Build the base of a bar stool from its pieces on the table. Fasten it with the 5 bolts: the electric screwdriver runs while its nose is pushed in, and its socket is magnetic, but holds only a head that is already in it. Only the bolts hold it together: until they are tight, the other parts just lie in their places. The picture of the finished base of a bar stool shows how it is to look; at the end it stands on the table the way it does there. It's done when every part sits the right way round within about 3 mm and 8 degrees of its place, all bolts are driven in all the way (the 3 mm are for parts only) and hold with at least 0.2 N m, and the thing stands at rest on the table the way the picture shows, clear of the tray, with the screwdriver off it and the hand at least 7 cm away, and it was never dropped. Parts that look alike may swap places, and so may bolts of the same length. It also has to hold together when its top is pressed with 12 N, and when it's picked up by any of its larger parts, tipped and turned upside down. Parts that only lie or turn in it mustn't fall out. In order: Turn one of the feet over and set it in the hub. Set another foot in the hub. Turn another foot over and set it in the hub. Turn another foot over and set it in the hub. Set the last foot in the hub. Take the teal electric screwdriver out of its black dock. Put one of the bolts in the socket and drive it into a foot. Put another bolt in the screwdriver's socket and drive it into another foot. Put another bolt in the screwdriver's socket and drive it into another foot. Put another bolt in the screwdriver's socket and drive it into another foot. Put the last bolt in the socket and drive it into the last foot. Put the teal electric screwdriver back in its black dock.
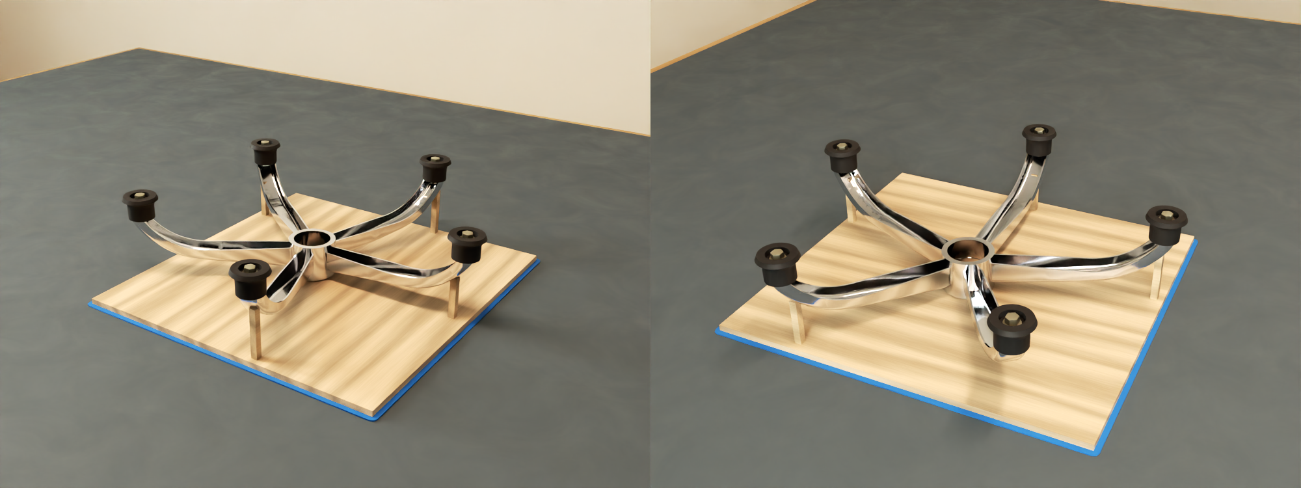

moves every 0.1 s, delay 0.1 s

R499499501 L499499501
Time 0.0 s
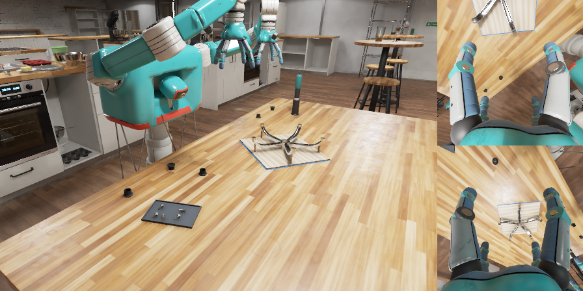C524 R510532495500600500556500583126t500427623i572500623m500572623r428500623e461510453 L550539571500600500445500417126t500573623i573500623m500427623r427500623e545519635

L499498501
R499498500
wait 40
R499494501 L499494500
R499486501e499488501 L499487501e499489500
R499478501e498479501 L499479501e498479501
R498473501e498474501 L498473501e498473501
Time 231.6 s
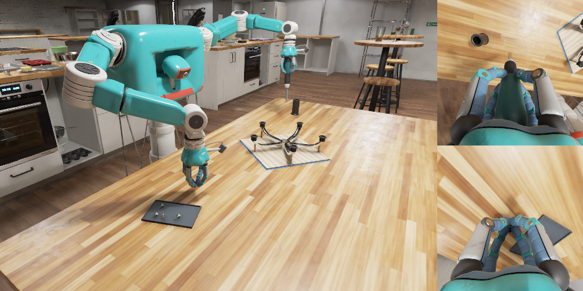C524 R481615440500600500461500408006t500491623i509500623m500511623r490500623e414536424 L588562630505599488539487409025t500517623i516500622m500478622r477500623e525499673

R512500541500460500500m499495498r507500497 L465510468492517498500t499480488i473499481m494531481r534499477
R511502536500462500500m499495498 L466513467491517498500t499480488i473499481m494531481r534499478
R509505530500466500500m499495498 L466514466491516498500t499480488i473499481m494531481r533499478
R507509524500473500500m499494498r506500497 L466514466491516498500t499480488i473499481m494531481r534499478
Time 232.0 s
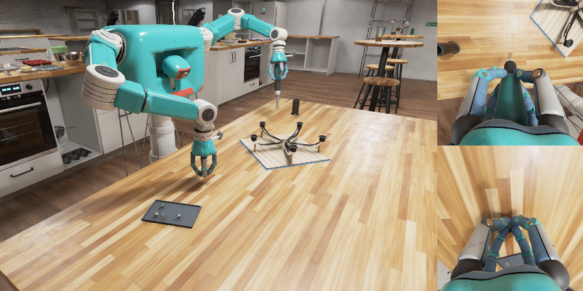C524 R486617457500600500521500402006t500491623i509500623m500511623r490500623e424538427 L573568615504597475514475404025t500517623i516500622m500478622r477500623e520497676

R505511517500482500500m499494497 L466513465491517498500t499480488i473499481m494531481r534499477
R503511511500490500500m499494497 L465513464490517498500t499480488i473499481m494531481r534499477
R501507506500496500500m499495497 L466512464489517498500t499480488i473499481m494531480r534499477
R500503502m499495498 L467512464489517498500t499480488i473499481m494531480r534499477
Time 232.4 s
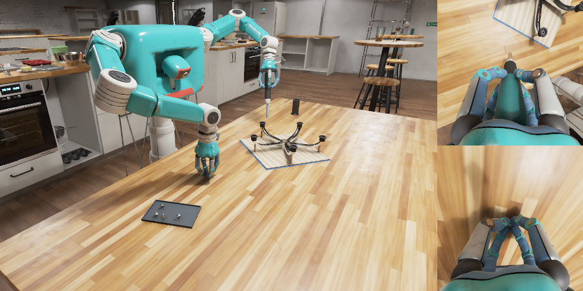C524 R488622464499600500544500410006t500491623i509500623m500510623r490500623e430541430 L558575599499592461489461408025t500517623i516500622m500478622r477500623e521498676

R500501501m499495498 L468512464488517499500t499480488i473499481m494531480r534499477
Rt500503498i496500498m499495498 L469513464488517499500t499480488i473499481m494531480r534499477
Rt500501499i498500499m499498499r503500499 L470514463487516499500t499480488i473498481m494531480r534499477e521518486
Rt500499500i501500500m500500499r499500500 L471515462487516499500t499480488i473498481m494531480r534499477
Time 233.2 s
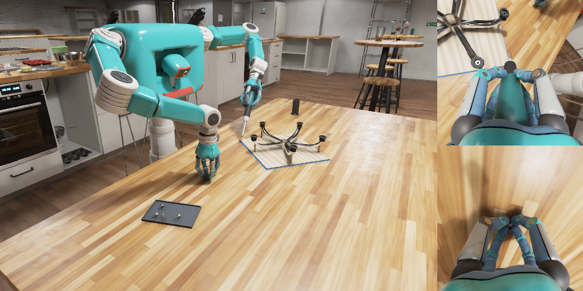C524 R488623464499600500544500410011t500488623i512500623m500513623r487500623e431542431 L532589564476572434449433445025t500516623i516500622m500478622r477500623e537515664

R496498493t500492500m500507500 L475514463484511499500t499481488i473498481m494532480r533498477e513540478
R496498494e496499496 L476516461483510498500t499481489i473498482m494532481r533498478
R496498493 L476516460482509497500t499481489i473498482m494532481r532498479
R498497492i502500500r499500500 L476514459481507496500t499481489i473498482m494532481r533498479
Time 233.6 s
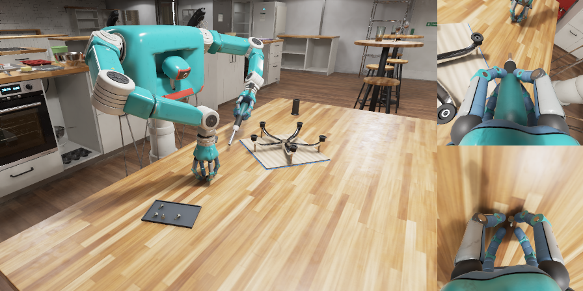C524 R487623461499600500544500410026t500480623i519500623m500520623r480500623e429542430 L521596546465555424440424473025t500516623i516500622m500478622r477500622e544534654

R497499496 L475516459480504496500t499481488i473498481m494532480r533498478
L477515457480502494500t499481488i473498481m494532480r533498478
L479517458482500493500t499481489i474498482m494532481r533498479
L480518460484498494500t499481489i474498482m494532481r533498479
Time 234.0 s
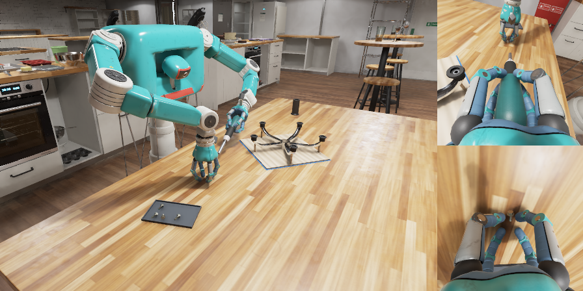C524 R487623459499600500544500410027t500480623i521500623m500520623r479500623e428540429 L511603526464533413433425499025t500516623i516500622m500478622r477500622e538561644

L482517464488498495500t499481489i474498482m494532481r533498479
L484514470492498496500t499481489i474498482m494532481r533498479
L489509478t499481489i474498482m494532481r533498479
L494505488t499481489i474498482m494532481r533498479
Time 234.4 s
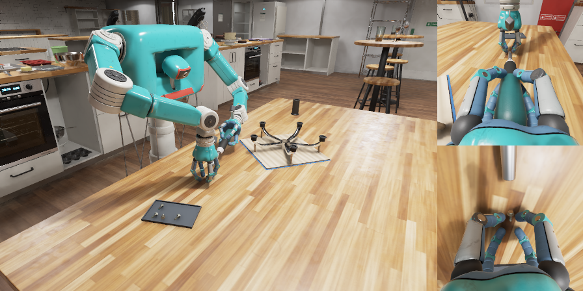C524 R487623459499600500543500410027t500480623i521500623m500520623r479500623e428540429 L504611511468521408429430509025t500516623i516500622m500478623r477500622e523582632

L497502493t499481489i474498482m494532480r533498479
L497502494t499481489i474498482m494532480r533498479
L496501494t499481489i474498482m494532480r533498479
L496500494t499481489i474498482m494532480r533498479
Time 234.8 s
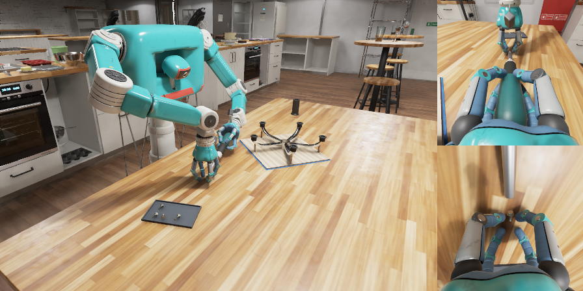C524 R487623459499600500544500410027t500480623i521500623m500520623r479500623e428540429 L503613507468521408428431509025t500516623i516500622m500478623r477500622e521585628

L497499494t499481489i474498482m494532480r533498479
L498500494t499481489i474498482m494532480r533498479
L498499495499500500500t499481489i474498482m494532480r533498479
L499498498t499481489i474498482m494532480r533498479
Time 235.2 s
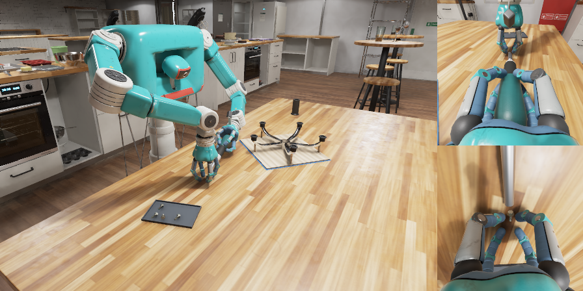C524 R487623459499600500544500410027t500480623i521500623m500520623r479500623e428540429 L502614505468521408428431509025t500516623i516500622m500478623r477500622e520586625

Lt499481489i474498482m494532480r533498479
Lt499481489i474498482m494532480r533498479
Lt499481489i474498482m494532480r533498479
Lt499481489i474498482m494532480r533498479
L499498501t499481489i474498482m494532480r533498479
L500499501t499481489i474498482m494532480r533498479
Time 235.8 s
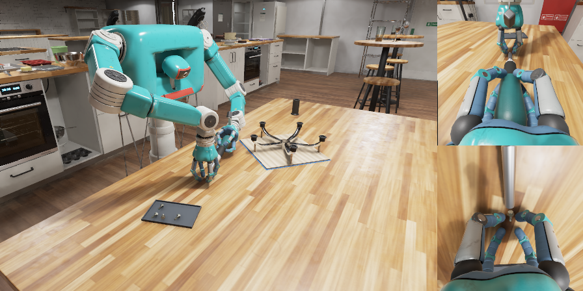C524 R487623459499600500544500410027t500480623i521500623m500520623r479500623e428540429 L502614504468521407429431509025t500516623i516500622m500478623r477500622e519586624

L500501501t499481489i474498482m494532480r533498479
L500502501t499481489i474498482m494532480r533498479
L500503500t499481489i474498482m494532480r533498479
L500503500t499481489i474498482m494532480r533498479
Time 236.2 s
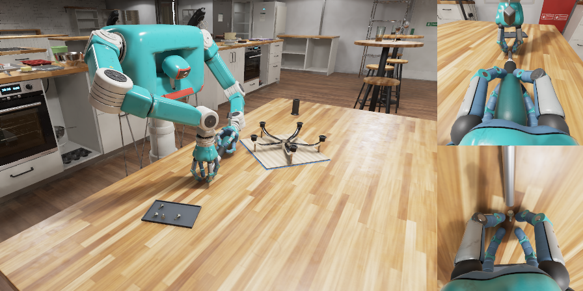C524 R487623459499600500544500410027t500480623i521500623m500520623r479500623e428540429 L502615505468521407429431509025t500516623i516500622m500478623r477500622e518587624

L500502500t499481489i474498482m494532480r533498479
L499503501t499481489i474498482m494532480r533498478
L499497500t499481489i474498482m494532480r533498478
Lt499481489i474498482m494532480r533498478
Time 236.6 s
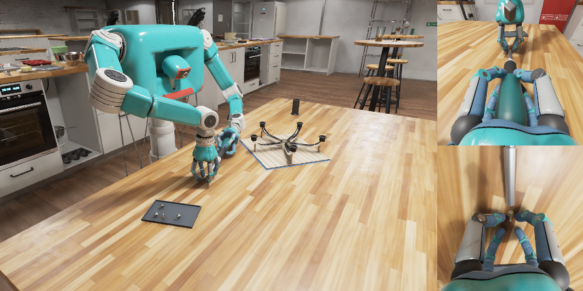C524 R487623459499600500544500410027t500480623i521500623m500520623r479500623e428540429 L502617504468520407429431510025t500516623i516500622m500478623r477500622e515589624

L500497500t499481489i474498482m494532480r533498479
L500498501t499481489i474498483m494532480r533498479
Lt499481489i474498483m494532480r533498479
Lt499481489i474498483m494532480r533498479
Lt499481489i474498483m494532480r533498479
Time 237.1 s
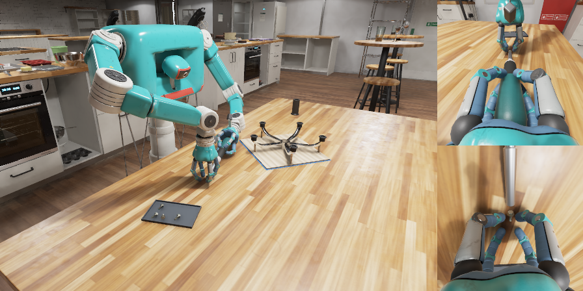C524 R487623459499600500544500410027t500480623i521500623m500520623r479500623e428540429 L502616504468520407429431509025t500516623i516500622m500478623r477500622e516589624

Lt499481489i474498483m494532480r533498479
Lt499481489i474498483m494532480r533498479
Lt499481489i474498483m494532480r533498479
Lt499481489i474498483m494532480r533498479
Lt499481489i474497483m494532480r533498479
Lt499481489i474497483m494532480r533498479
Lt499481489i474497482m494532479r533498478
Lt499481489i474497482m494533479r533498478
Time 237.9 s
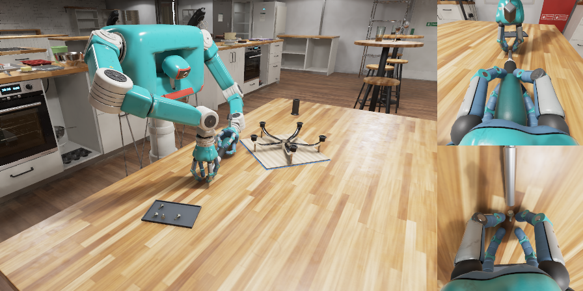C524 R487623459499600500544500410027t500480623i521500623m500520623r479500623e428540429 L502617504468520407429431509025t500516623i516500622m500478623r477500622e516589624

Lt499481489i474497483m494533480r533498479
Lt499481489i474497483m494533480r532498479
Lt499481489i474497483m494533479r533498479
Lt499481489i474497482m494533479r533497478
R499500501 Lt499481489i474497482m494533479r533497478
R500501501m500499500r501500500 Lt499481489i474497483m494533479r533497479
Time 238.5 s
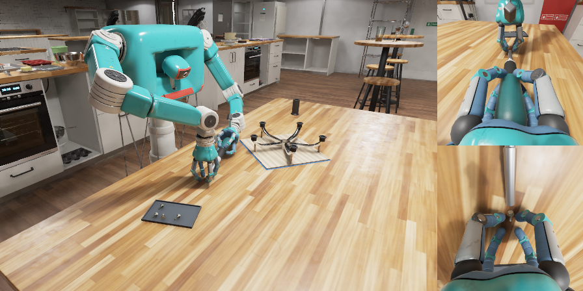C524 R487623459499600500544500410027t500480623i521500623m500520623r479500623e428540429 L502617504468520407429431509025t500516623i516500622m500478622r477500622e516589624

R500501501t500509500i491500500m500495500r505500500 Lt499481489i475497483m494533479r532497479
Rt500510500i490500500 Lt499481489i475497483m494533479r533497479
Rt500505500i495500500m500495500r506500500 Lt499481489i475497482m494533479r533497478
Rt500504500i495500500m500495500r506500500 Lt499481489i475497482m494533479r533497478
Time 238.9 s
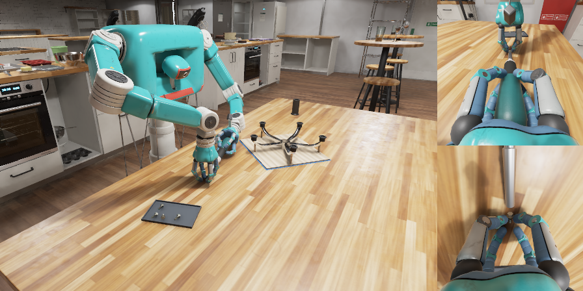C524 R487624459499600500544500410016t500487623i514500623m500517623r483500623e428541430 L502617504468520407429431509025t500516623i516500622m500478622r477500622e516589624

Ri497500500m500495500r506500500 Lt499481489i475497483m494533479r533497479
Rt500503499i496500498m500497498r504500498 Lt499481489i475497483m494533479r532497479
R499499501t500505498i493500497m500494497r506500497 Lt499481489i475497483m494533479r533497479
Rt500501500i499500500m500498500r501500500 Lt499481489i475497483m494533479r533497478
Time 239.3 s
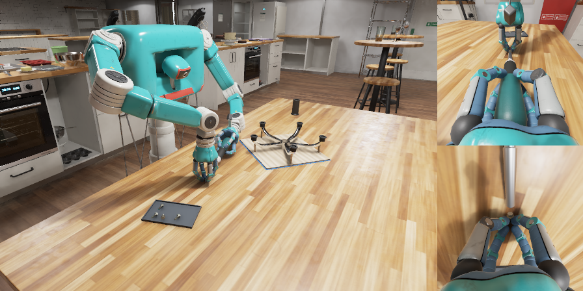C524 R487624459499600500544500410008t500490623i511500623m500512622r489500623e428541430 L502617504468520407429431509025t500516623i516500622m500478622r477500622e516589624

Rm500500501r500500501 Lt499481489i475497483m494533479r533497478
Rt500502499i496500498m500498499r503500499 Lt499482489i475497483m494533479r533497479
Ri496500498 Lt499482489i475497483m494533479r532497479
Rm500498499 Lt499482489i475497483m494533479r533497479
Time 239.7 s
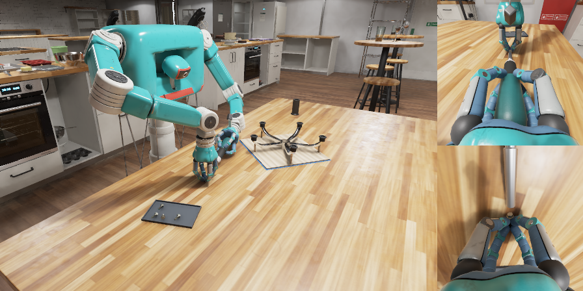C524 R487624460499600500544500410005t500491623i509500622m500510622r491500622e428541430 L502617504468520407429431509025t500516623i516500622m500478622r477500622e516589624

Ri498500499r501500499 Lt499481489i475497483m494533479r533497478
Rt500501499 Lt499481489i475497483m494533479r533497478
Rr501500500 Lt499482489i475497483m494533479r533497479
Rt500502500 Lt498482489i475497483m494533479r532497479
Rt500502499i497500498m500498499r502500499 Lt498482489i475497483m494533479r533497479
Rt500503499i496500499r503500499 Lt498482489i475497483m494533478r533497478
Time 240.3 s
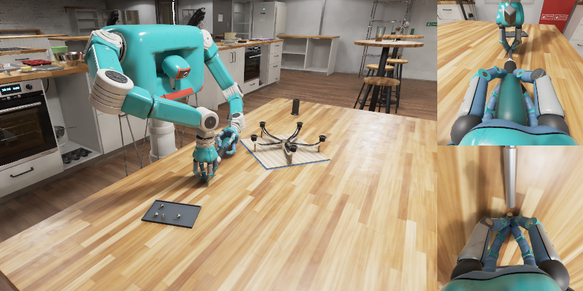C524 R487624460499600500544500410004t500491622i509500622m500509622r491500622e428541430 L502617504468520407429431509025t500516623i516500622m500478622r477500622e516589624

Rt500501499i497500499r502500499 Lt498482489i475497483m494533478r533497478
Ri498500500m500499500r501500500 Lt498482489i475497483m494533479r533497479
Rt500499500i499500500m500501500r499500500 Lt498482489i475497483m494533479r532497479
Lt498482490i475497484m494533479r533497479
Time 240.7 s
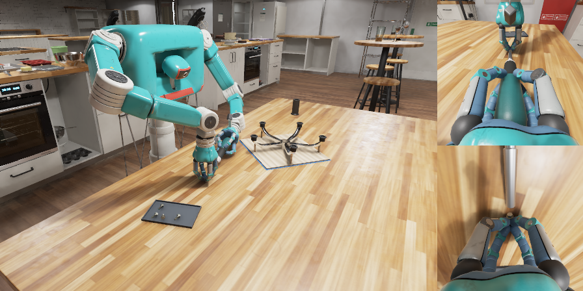C524 R487624460499600500544500410004t500491622i509500622m500509622r492500622e428541430 L502617504468520407429431509025t500516623i516500622m500478622r477500622e516589624

Rm500501500 Lt498482490i475497484m494533479r533497479
Rt500502500m500499500r501500500 Lt498482490i475497484m494533479r533497479
Rt500503499i497500498m500498499r503500499 Lt498482490i475497484m494533479r533497479
Lt498482490i475497484m494533479r533497479
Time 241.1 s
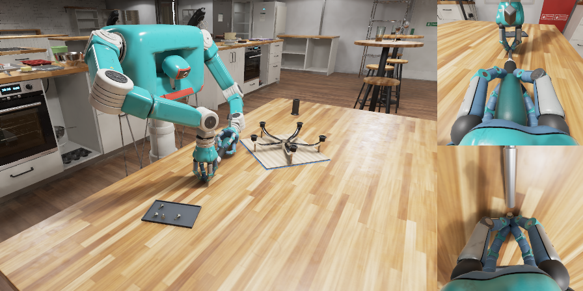C524 R487624460499600500544500410005t500491623i509500622m500510622r491500622e428541430 L502617504468520407429431509025t500516623i516500622m500478622r477500622e516589624

Rt500501499i498500499m500499500r502500499 Lt498482490i475497484m494533479r533497479
Ri499500500r501500500 Lt498482489i475497483m494533478r533497478
Rm500500501r499500500 L499497500t498482489i475497483m494533478r533497478
Rt500501500 L499495500t498482490i475497484m494533479r533497479
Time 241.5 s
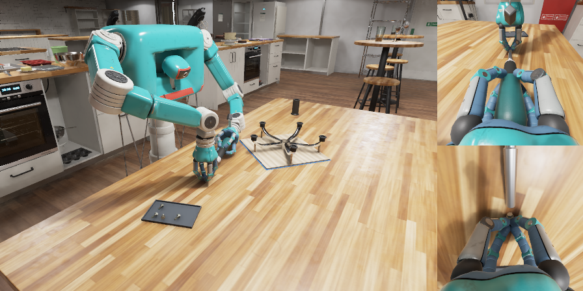C524 R487624460499600500544500410005t500491622i508500622m500509622r492500622e428541430 L502617504468520407429431509025t500516623i516500622m500478622r477500622e516589624

Rt500500501i499500500 L498495498t498482489i475497483m494532479r532497479
Ri500500499m500501500 L497496495t498482489i475497483m493533479r532497479
Ri501500500 L496497492t498482490i475497484m494533479r533497479
L496498491t498482490i475497484m493533479r533497479
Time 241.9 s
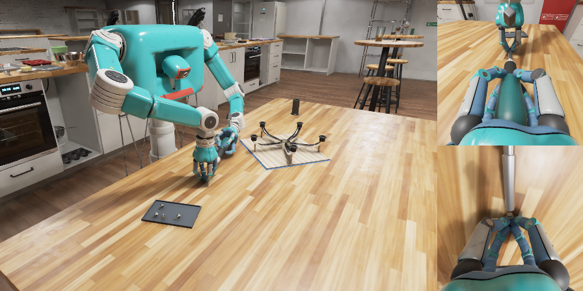C524 R487624460499600500544500410006t500491623i509500622m500510622r491500622e428541430 L501616503468521407429431509025t500516623i516500622m500478622r477500622e518588623

L497499493t498482490i475497484m493533479r533497479
Rt500499500r500500501 L497498494t498482490i475497484m493533479r533497479
L497498494t498482490i475497484m493533479r533497479
Rt500501500 L497498495t498482489i475497483m493533478r533497478
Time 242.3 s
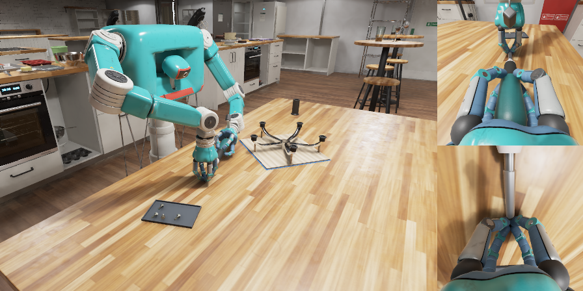C524 R486624459499600499543500410006t500491623i509500622m500510622r491500622e428541430 L500616500468521407429431509025t500516623i516500622m500478622r477500622e517588620

L497498495t498482489i475497483m493533478r533497478
L497498494t498482490i475497484m493533479r533497479
Rt500498500i501500501 L497498494t498482490i476497484m493532480r533497479
Rt500500499i500500501 L497499495t498482490i476497484m493532480r533497479
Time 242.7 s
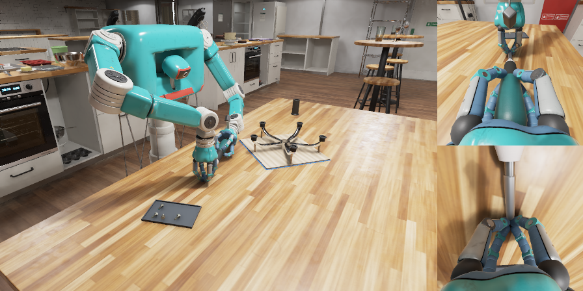C524 R486624459499600499543500410005t500492623i509500622m500510622r491500623e428541429 L500616498468521407429431509025t500516623i516500622m500478622r477500622e517588619

Ri501500501 L497499496t498482490i476497484m493533479r533497479
Rt500499500 L498498496t498482489i476497484m493533478r533497478
Lt498482489i476497484m493533478r533497478
Rt500501500 Lt498482490i476497484m493533479r532497479
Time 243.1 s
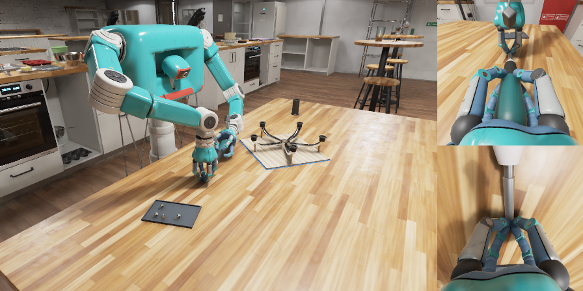C524 R486624459499600499543500410007t500491623i506500621m500511623r490500623e428541429 L499616498468521407429431509025t500516623i516500622m500478622r477500622e517588618

L499498499t498482490i476497484m493533479r532497479
L500497502t498482490i476497484m493533479r533497479
Rt500499500i505500502m500501500r499500500 L501497504t498482490i476497484m493533479r533497479
Rt500495500i509500502m500505501r495500500 L502497505t498482489i476497484m493532479r533497479
